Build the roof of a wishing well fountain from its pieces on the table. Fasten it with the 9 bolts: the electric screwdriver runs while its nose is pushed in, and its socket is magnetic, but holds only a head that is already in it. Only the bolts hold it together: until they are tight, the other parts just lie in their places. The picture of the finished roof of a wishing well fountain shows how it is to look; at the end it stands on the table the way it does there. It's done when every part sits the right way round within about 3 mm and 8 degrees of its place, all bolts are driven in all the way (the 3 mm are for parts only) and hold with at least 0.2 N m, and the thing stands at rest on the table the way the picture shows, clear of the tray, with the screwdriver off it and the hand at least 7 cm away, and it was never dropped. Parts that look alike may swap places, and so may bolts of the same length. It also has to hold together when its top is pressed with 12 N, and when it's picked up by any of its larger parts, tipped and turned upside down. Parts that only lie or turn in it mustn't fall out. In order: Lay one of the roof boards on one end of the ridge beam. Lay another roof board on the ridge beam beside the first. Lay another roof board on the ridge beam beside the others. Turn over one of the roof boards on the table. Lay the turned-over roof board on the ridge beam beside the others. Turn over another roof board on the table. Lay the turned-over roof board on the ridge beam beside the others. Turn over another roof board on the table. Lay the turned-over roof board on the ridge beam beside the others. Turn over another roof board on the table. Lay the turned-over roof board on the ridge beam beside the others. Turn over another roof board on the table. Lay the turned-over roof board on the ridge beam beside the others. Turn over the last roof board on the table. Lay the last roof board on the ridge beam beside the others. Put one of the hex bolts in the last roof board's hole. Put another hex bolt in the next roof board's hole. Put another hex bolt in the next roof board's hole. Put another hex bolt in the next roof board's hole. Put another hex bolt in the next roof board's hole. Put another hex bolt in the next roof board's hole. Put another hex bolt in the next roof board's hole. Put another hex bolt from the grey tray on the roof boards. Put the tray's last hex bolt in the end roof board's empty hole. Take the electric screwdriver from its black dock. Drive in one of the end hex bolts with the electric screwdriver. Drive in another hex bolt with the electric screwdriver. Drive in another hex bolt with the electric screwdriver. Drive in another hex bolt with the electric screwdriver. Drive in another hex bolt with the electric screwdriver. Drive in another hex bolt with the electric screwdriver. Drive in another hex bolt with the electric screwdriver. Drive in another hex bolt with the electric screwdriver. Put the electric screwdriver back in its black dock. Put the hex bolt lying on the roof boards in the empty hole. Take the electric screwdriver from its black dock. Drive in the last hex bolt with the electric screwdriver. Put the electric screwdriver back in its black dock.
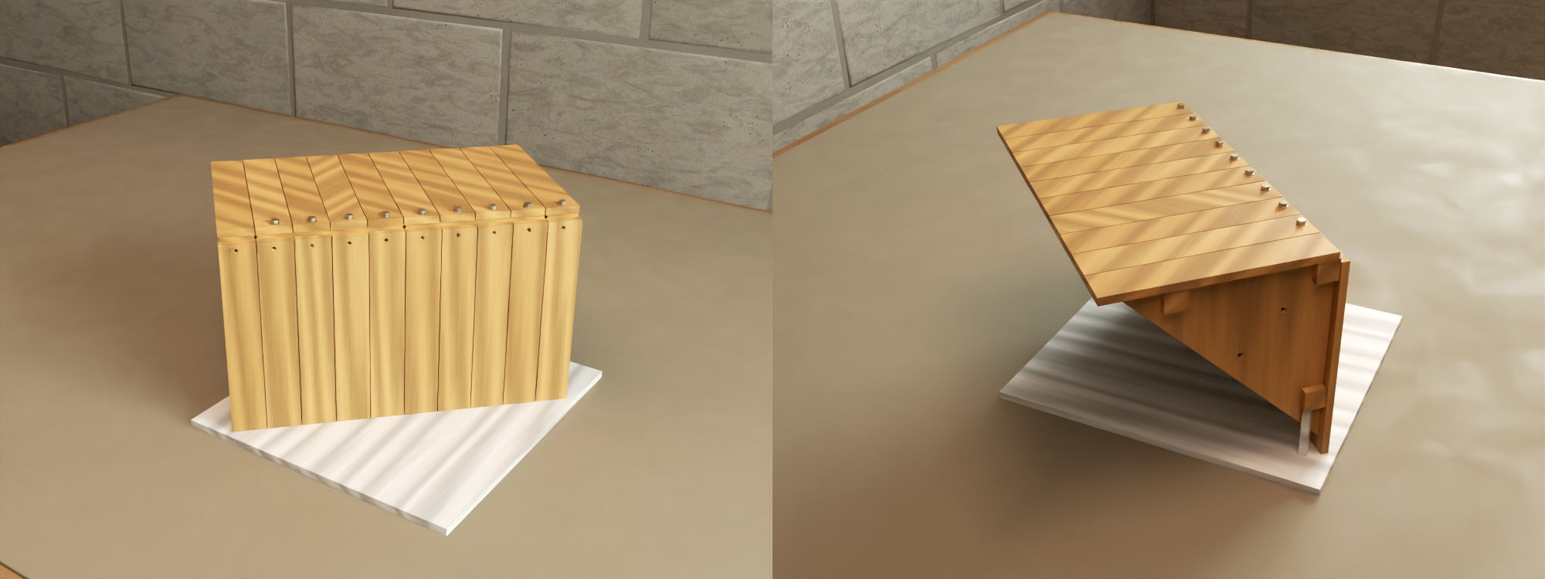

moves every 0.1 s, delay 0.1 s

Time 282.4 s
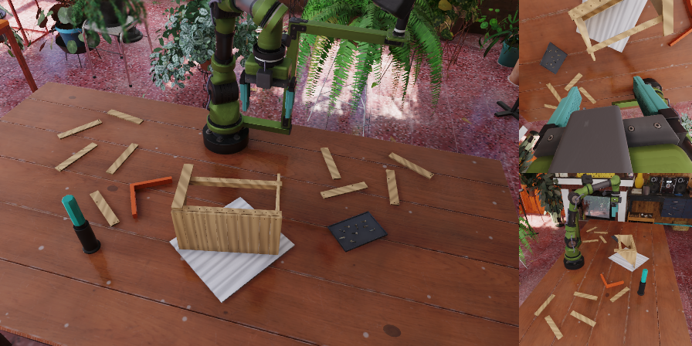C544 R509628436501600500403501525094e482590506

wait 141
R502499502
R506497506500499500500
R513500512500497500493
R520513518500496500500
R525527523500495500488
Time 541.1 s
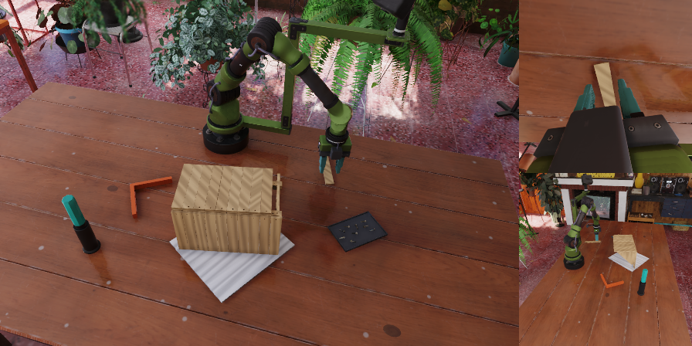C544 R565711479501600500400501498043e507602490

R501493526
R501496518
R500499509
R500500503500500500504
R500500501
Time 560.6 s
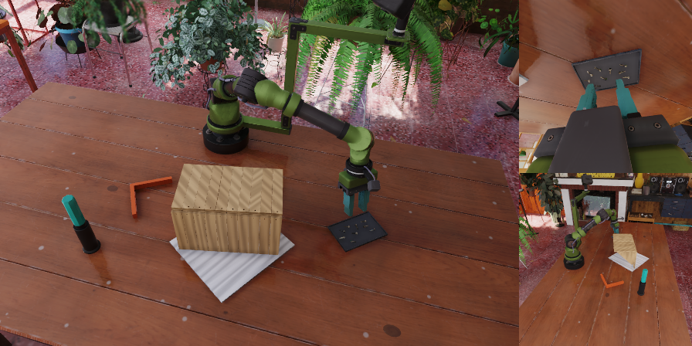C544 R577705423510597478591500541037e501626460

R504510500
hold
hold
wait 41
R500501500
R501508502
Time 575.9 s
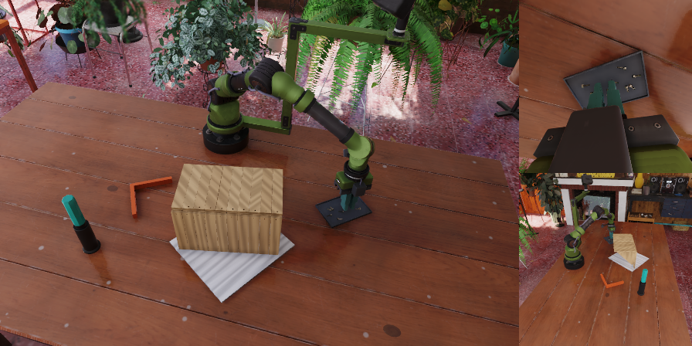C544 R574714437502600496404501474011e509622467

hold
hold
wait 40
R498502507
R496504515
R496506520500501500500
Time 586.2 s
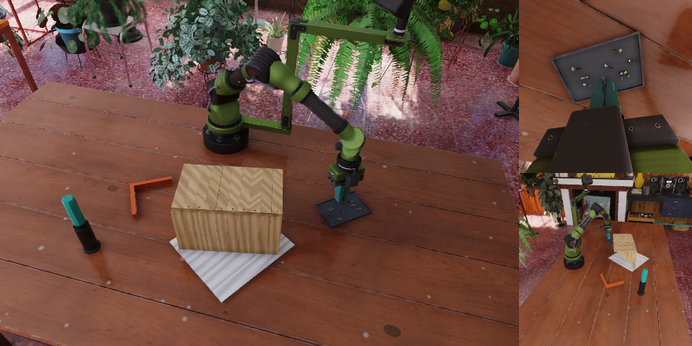C544 R568711443500599488410494457006e506614473

R478471482488469511500
R477471481488468513500e488483514
R477472481488468515500
R477472482488469517500
R477473482489470519500
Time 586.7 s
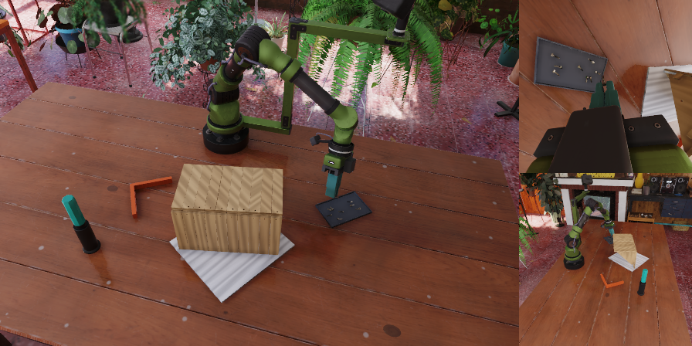C544 R557695432492592462453463420006e499604481

R477474482490471520500
R476475481490471522500
R476475480491472523500
R475476480492474524500
R474477480492475526500
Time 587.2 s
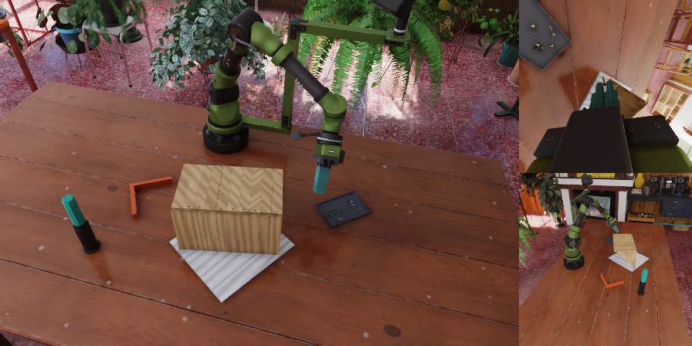C544 R543680419484576437525441423006e495598489

R473479479492476528500
R473480479493477529500
R472482479493479529500
R471484478494481530500
R470487478494482532500
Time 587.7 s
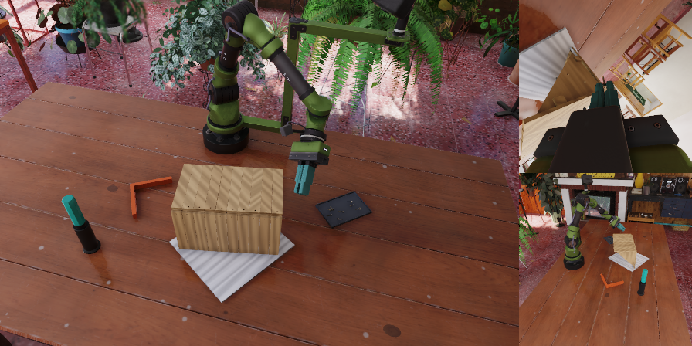C544 R528670407478554419579461453006e491595494

R471488479494484532500
R474491481495487528500
R478494484496491524500
R485499489497494518500
R491503493498496511500
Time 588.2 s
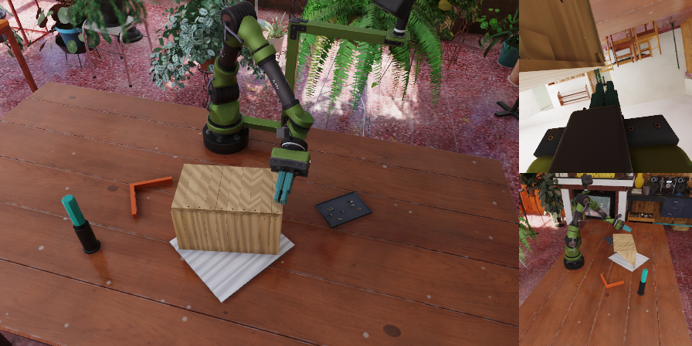C544 R517667398475536410596496472006e491596493

R496506496500498505500
R499507499
R500505501
R500502501
hold
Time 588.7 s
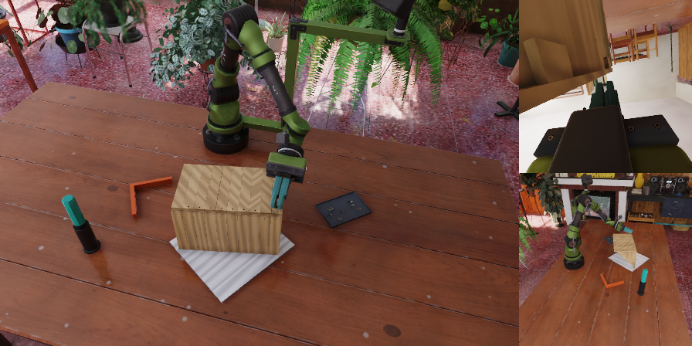C544 R516669397475534409596500474006e492596491

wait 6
R501501500
R502502499
R503502499
hold
hold
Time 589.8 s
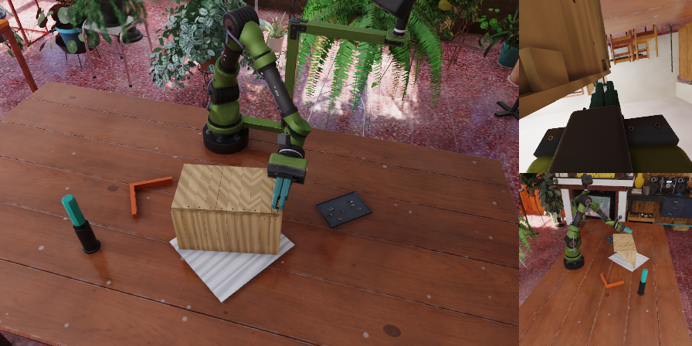C544 R517670397475534409596500474006e493597490

hold
hold
R500501500
R499503501
R499505501
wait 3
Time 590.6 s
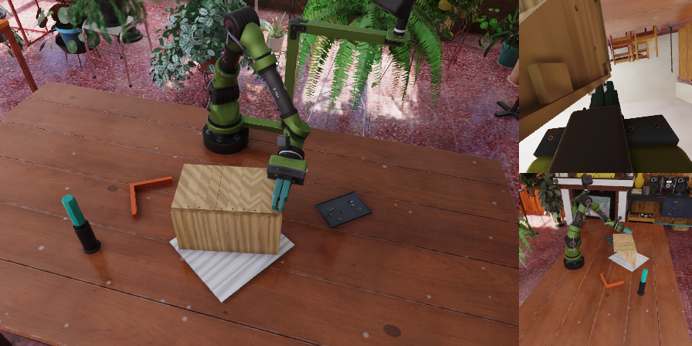C544 R517671397475534409596500474006e493597490

hold
hold
hold
hold
hold
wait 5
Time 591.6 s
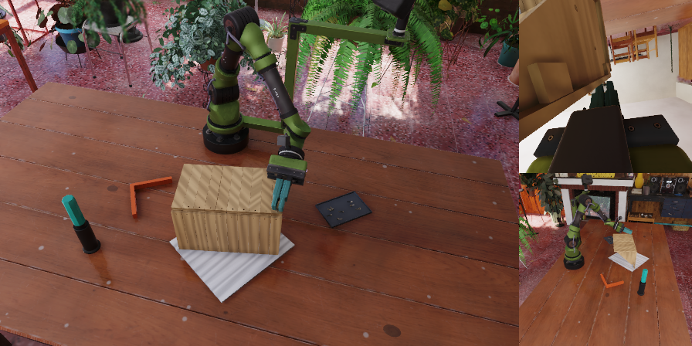C544 R517671397475534409596500474006e493597490

hold
hold
hold
hold
hold
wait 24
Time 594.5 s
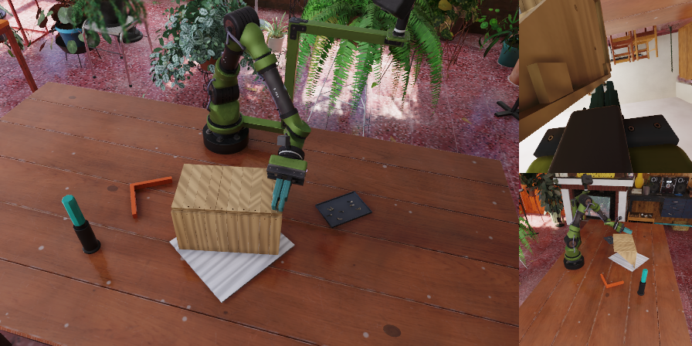C544 R517671397475534409596500474006e493597490

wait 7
R501501500499500500514
R501501500499500500505
R500501500500500500500
R500500500
R500499501
R503493502500502495500
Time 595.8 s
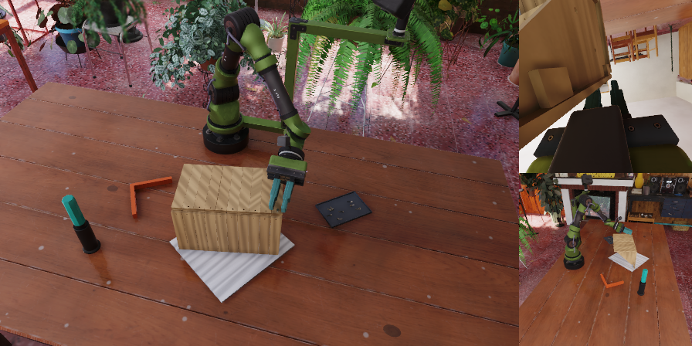C544 R517672397475534409596500473020e493597489

R505488503500504488500
R510490506499508479500
R514497509499513471500
R516503510499515467500
R516506511499517466500
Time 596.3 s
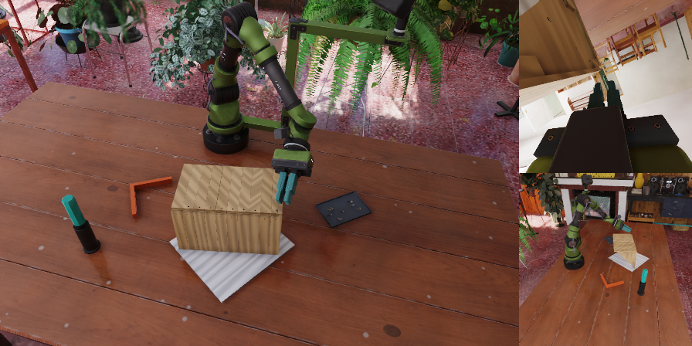C544 R522668401475543413585467459011e491596493

R516507512499518466500e497501497
R517507512500519467500
R517507511500521468500
R517508510500522468500
R516510510500523469500
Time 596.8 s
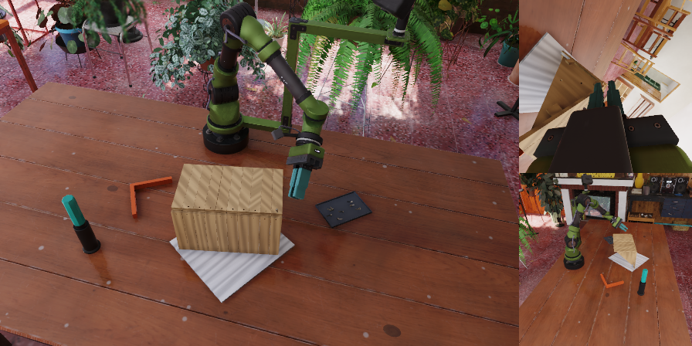C544 R530672408478560423531429436011e491596491

R515510510500524470500
R516511511500525471500
R515511511501526472500
R515512510501527473500
R514513509501528474500
